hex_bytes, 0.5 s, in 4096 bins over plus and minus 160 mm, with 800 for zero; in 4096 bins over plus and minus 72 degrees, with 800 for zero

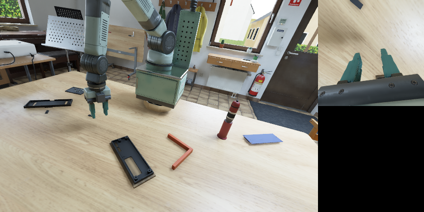R -225 379 554, 0 100 0, 79 0 61, 44. Camera 458, 6 49 87, 99 -12 0

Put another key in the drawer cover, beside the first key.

BEE77292E810808BA888E
